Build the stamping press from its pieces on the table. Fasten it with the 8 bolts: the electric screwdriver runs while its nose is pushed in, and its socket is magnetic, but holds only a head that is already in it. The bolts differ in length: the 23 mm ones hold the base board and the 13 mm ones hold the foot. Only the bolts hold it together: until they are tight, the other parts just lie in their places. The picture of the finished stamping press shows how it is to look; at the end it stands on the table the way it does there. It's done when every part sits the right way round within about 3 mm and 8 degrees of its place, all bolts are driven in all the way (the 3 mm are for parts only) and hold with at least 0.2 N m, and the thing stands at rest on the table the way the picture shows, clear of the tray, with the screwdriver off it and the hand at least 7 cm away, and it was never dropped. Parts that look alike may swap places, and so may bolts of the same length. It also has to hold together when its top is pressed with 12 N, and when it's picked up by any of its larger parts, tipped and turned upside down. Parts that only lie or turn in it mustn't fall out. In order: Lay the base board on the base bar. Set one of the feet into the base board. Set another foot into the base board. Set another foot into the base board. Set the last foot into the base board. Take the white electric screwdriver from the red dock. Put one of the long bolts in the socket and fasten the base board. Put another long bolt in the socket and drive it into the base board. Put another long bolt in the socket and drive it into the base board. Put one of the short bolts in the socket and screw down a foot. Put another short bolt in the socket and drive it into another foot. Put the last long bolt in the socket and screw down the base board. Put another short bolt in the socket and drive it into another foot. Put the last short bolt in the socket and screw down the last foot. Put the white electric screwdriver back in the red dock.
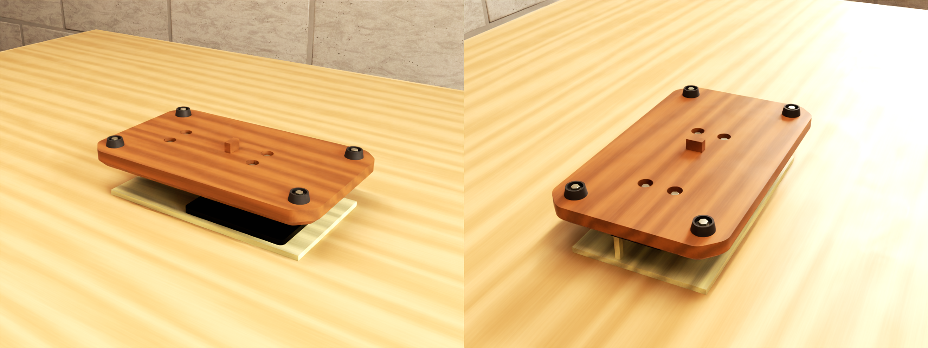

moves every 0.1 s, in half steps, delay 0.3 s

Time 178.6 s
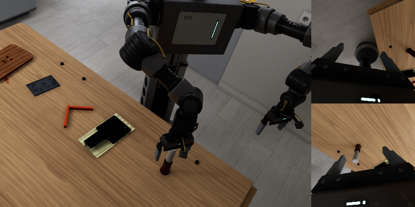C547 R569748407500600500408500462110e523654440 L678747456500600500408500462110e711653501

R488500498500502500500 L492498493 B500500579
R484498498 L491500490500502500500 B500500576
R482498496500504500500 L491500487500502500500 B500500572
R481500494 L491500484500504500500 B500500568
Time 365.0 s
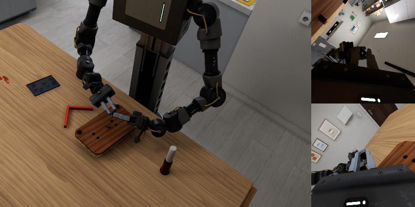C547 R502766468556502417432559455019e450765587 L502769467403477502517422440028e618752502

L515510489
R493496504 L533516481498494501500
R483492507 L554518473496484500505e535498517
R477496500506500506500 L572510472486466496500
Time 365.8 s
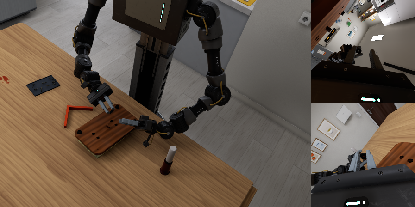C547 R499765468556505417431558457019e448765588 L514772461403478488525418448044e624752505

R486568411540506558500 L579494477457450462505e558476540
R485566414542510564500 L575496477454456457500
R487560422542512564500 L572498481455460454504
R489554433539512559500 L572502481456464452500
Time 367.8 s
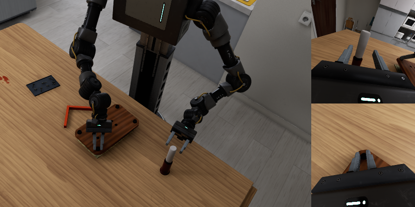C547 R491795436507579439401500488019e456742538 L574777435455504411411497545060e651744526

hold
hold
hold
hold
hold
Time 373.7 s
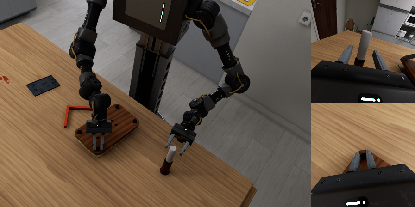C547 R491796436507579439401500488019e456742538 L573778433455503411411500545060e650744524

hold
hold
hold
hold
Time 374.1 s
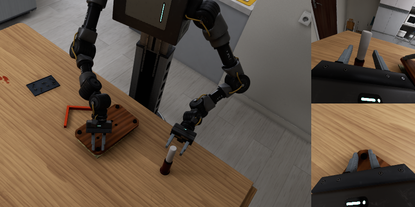C547 R491796435507579439401500488031e456742538 L573778433455503411411500545060e650744524

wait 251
L499500498
L497500495
R499498498 L495500491
L491500484
L489500476e488502479
L486502471
L484502468
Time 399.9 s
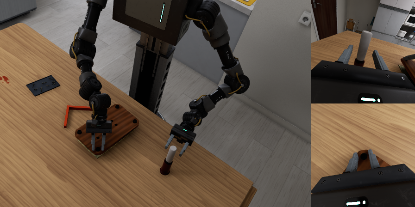C547 R491796435507579439401500488031e456742538 L573778432455503411411500545060e649745524

L484502472
L488498475
L490498483
L493500488500500500460
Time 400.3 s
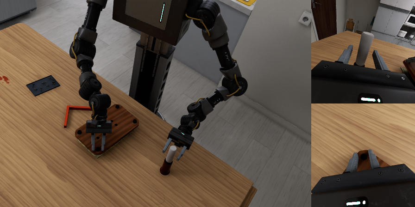C547 R491796435507579440401500488031e456742538 L570778426455503411411500545060e646746520

L497500495500500500460
L499500498500500500460
L500500500500500500460
L500500500
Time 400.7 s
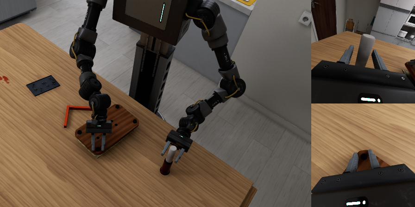C547 R491796435507579440401500488031e456742538 L568778423455503411411500545048e644747518

hold
R500498500 L500498500
R500486500e493494495 L500486500
R498474504 L498470501
R488460516492502502500 L500448500
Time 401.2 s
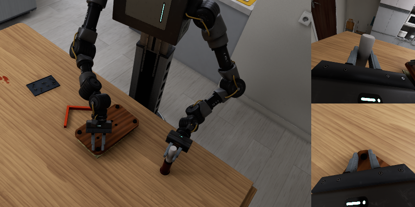C547 R491796435507579439401500488031e456742538 L568778423455503411411500545030e643747518

R475460537485504502503 L500430500
R459462561476506502500 L502412499499500498500
R447470577470508501496 L499410503
R441482590469510499500 L491426508500504500500
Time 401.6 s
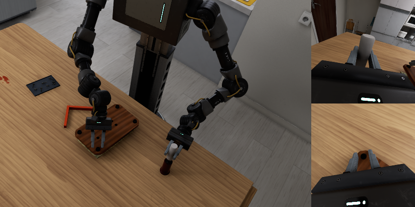C547 R490790437506578437401498489031e454742539 L568772422455504411410499545030e646745517

R437490594473512497491 L480444516498508501500e517476486
R435496595477512497500 L458464531498514501500
R434500594482512497497 L437476546500522500500
R429504597487512494500e433496596 L416482555500530500500
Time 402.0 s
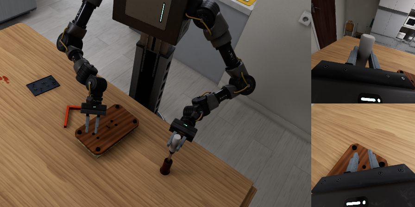C547 R479785452502565424400497495025e437749555 L567756423454504411411500546030e652738514

R426506596492512491500 L407482563500532500500
R424508597498512489500 L404484570498532501500
R424510597503512489495 L403484572500532500500
R425512594507514489500e440466588 L404484574500530500500e474514483
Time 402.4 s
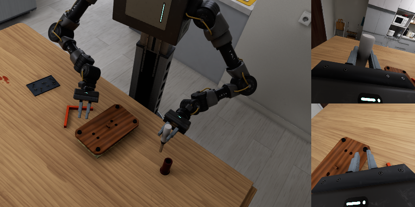C547 R466785471497556417400500503022e422750575 L554751432441504419419500559030e652736512

R426516591513514486500 L404484574500530500500
R425518590519514485500 L406484573500528500500
R425518590522514483496 L405482571500528500500
R428522588525516483500 L405482571500526500500
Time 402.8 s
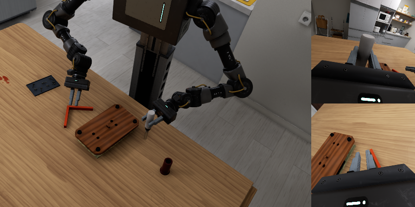C547 R452787490495559419401508512017e411746594 L535748447426504433433500574030e648739510

R432524583528516484500e443426533 L407484570500524500500
R437524576530516485500 L407484570498524501500
R440522572532516484500 L407484570500522500500
R441524569535518484500 L410480568500522500500e432524482
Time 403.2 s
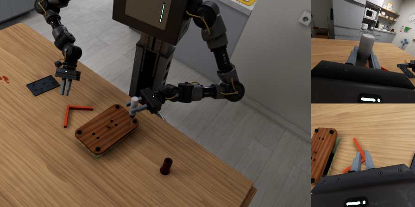C547 R437791507494571430404516524013e398734606 L516745461415504448448500585030e640744507

R439526570538520485500 L418478566500520500500
R437530571542522485500 L432480558500516500500
R435532572545524486500 L446482547500512500500
R433536571549528485500 L462486534500510500500
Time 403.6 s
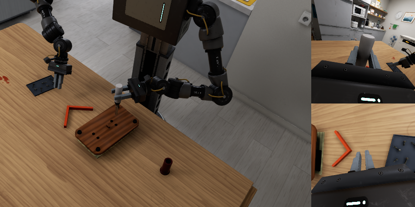C547 R425795522495585447410519539013e390721609 L498742474408503461461500592030e626750505

R433538571552532486500 L470488524500508500500
R442538559547530489500 L479494515
R456536544538524494500 L487496510500502500500
R472530528526516497500 L494496506
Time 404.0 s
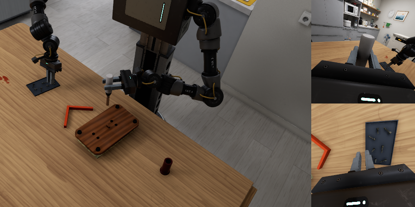C547 R412802536498597475420513559013e386715606 L488739483405503469469500595030e616753503

R485522518518512499500
R493512508 L501498502
hold
hold
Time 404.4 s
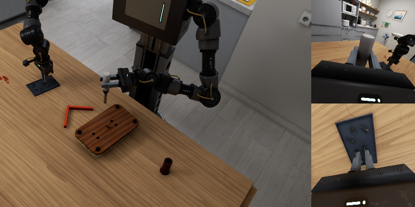C547 R404808544500600498431502572013e387716599 L485738485405504470470500595030e613754503

hold
hold
hold
hold
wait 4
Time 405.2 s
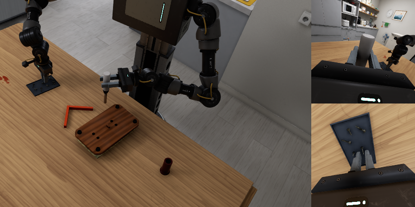C547 R404809545500600500432500573013e388717598 L485738485405504470470500595030e613754503

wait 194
R500502500
R500506500
R501510502
R501514502
R501516502
R500514500500500500487
R500508500
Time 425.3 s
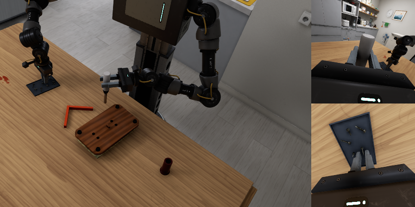C547 R404811545500600500432500573013e388717598 L485738485405504470470500595030e613754503

hold
hold
hold
R501494502
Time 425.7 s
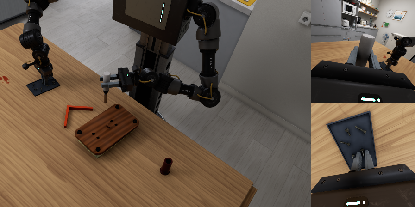C547 R404813544500600500432500573004e388719597 L485738485405504470470500595030e613754503

R501484502
R508472493496496498500e491482501
R518466483493488495500
R538468466484476488500
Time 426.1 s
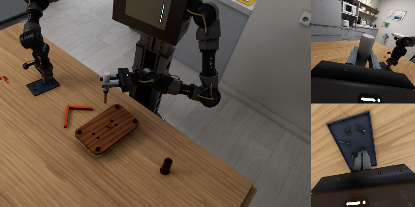C547 R404813545500600500432500573003e388718598 L485738485405504470470500595030e613754503

R561474451476462482500
R578478439469454479500
R584480433464452477500
R586480429459452477500
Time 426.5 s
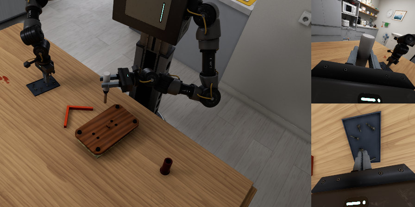C547 R409807540505600493424509565003e387715598 L485738485405503470470500595030e613754503

R587480431456454479500
R591480429453456483500
R594478427452460484500e517528497
R594478427448464486500
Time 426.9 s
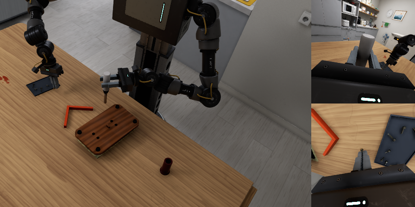C547 R425803527525593475411533532003e388717599 L485738485405504470470500595030e613754503

R592478431445468488500
R591476429441472490500
R588472428439476494500
R588470428437482499500
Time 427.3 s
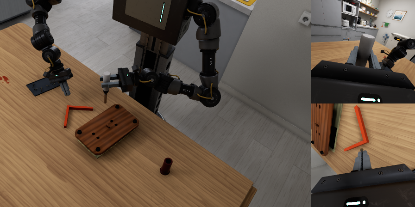C547 R444799513544578455411546494003e391723599 L485738485405503470470500595030e613754503

R589468430435488503500e551562492
R592464431434492506500
R593460432431496508500
R581458440437502511500
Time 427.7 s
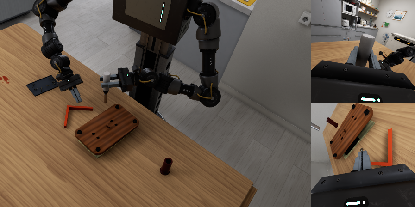C547 R461793499554554436416539462003e398733598 L485738485405504470470500595030e613754503

R569458451444506511500
R551464464459508510500
R538472478472506507500
R524478489482504506500
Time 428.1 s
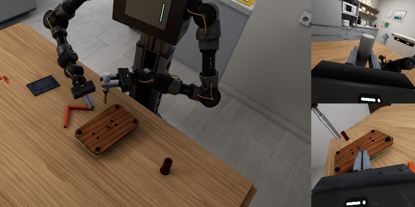C547 R478785486554525420416514448003e411746595 L485738485405504470470500595030e613754503

R513484499
R508488502
R504494502
hold
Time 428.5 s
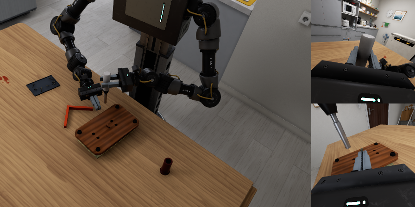C547 R485780482550513414414500449003e420753594 L485738485405503470470500595030e613754503

hold
hold
hold
hold
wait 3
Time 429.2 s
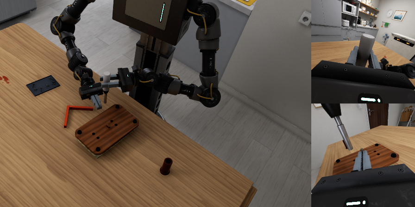C547 R486779482550512414414500449003e420753594 L485738485405503470470500595030e613754503

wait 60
R506498503500506500500
R516498512500516500500
R526496517500524500500
R526496517500528500500
R521494513498530501500e562534527
R512496509500530500500
R506496506500524500500
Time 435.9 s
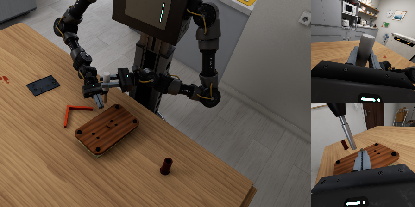C547 R488779484542513410410500457003e425756597 L485738485405504470470500595030e613754503

hold
R501496502
R498494501
hold
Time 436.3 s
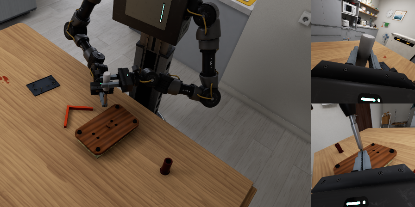C547 R491778486525513404403500475003e436762602 L485738485405503470470500595030e613754503

R497496499
R499498498500504500500
R502498499500510500500
R503498501499514498500
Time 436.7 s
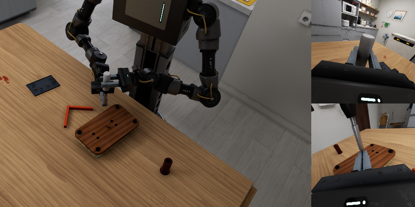C547 R491777486523512404403500476003e437762603 L485738485405503470470500595030e613754503

R501500502500516500500
R498500504500516500500
R497500502500516500500
hold
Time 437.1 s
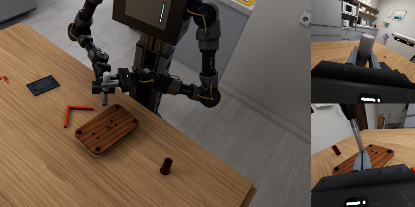C547 R491777486518512402402500482003e441764603 L485738485405504470470500595030e613754503

R500500500500498500500
R500500500500490500500
R498498501500490500500
R500498500500490500500
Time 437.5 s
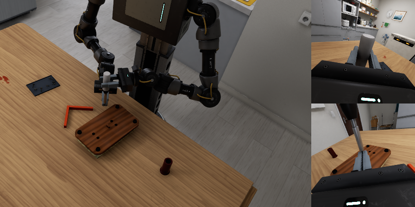C547 R491776486509512401400500491003e448766605 L485738485405503470470500595030e613754503

R501498502500488500500
R501500502500488500500
hold
hold
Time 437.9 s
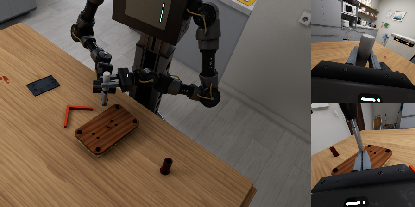C547 R491776486515512402401500485003e443764604 L485738485405503470470500595030e613754503

hold
hold
hold
hold
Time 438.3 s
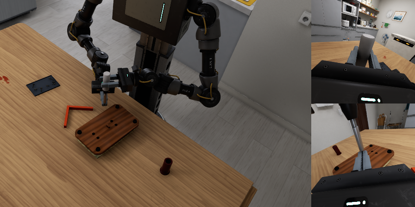C547 R491776486520512403402500480003e439763604 L485738485405503470470500595030e613755503

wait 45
R500500500500500500514
R500500500500500500513
hold
hold
R501500502
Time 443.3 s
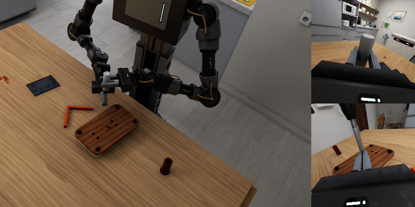C547 R491776486520512403402500480003e439763604 L485738485405503470470500595030e613754503

R498504513
R494510526
R479520544501496513500
R460526555503490529500
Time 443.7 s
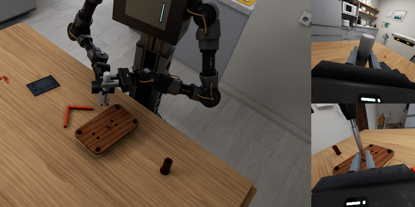C547 R491777486520512403402500480016e439763604 L485738485405504470470500595030e613754503

R442528555503486545500 L505506497
R431526549503482554500 L512518493500498500500
R439520535502482552500 L527536482500496500500e531496510
R452516525503484542500 L541552474500494500500
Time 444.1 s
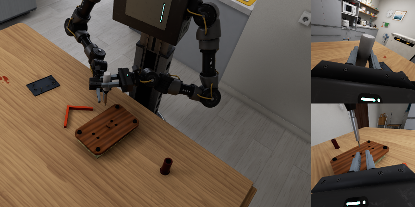C547 R486781495522516404404488476016e434761610 L485738485405503470470500595030e613754503

R473508513501490525500 L546562471500494500500
L540562477
L526552485
L514542492
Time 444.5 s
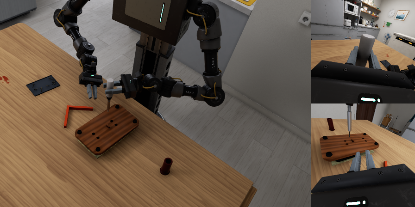C547 R474785502527526407416459465016e419752614 L491746481405504468468500595030e619754505

L505530497
L501520497
L500510500
L500504500
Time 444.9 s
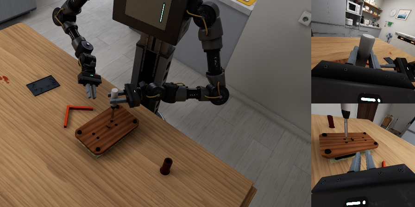C547 R474785502527526407417458464016e418751614 L496756478406503467467500594030e624753508

hold
hold
hold
hold
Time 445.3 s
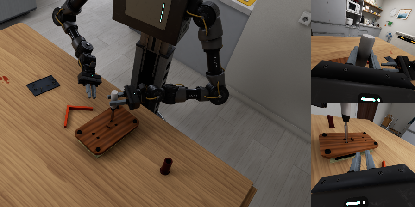C547 R474785502527526407417458464016e418751614 L496758478406503467467500594030e624754509

hold
hold
hold
hold
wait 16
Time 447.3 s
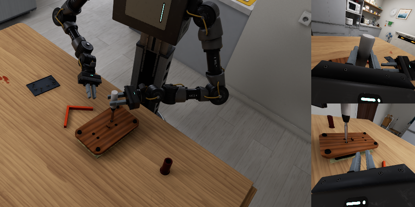C547 R474785502527526407417458464016e418751614 L496758478406503467467500594030e624754509

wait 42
L499502503
L498504504
L498506504
L498504501
L500504500
L500502500
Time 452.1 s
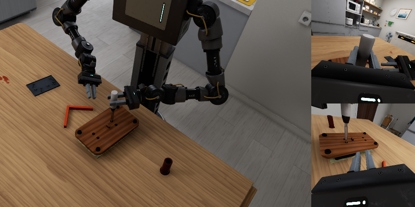C547 R474785502527526407417458464016e418751614 L495759478406503467467500594030e624754509

hold
hold
hold
hold
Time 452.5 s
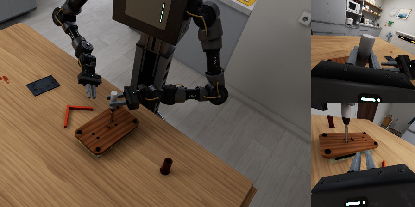C547 R474785502527526407417458464016e418751614 L495760478406503467467500594030e623754509

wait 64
R493502504501498506500 L500502500
R480504509504494514503e474480499 L500506500
R460508519504488528500 L500510500
R440514528505482541500 L500512500
R423518535503474554495 L500512500
R412520539504468562500 L501512502
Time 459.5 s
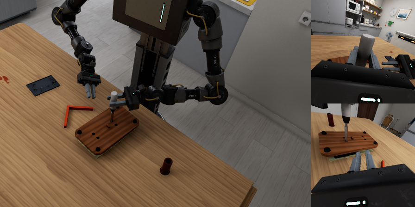C547 R472785503527528408419455462016e416749614 L495760478406503467467500594030e623754510

R408520537503464565500 L501512502
R409518534504462567500 L503510501
R413518534505460564500 L503512501
R413518534505458564500e452426498 L503514501
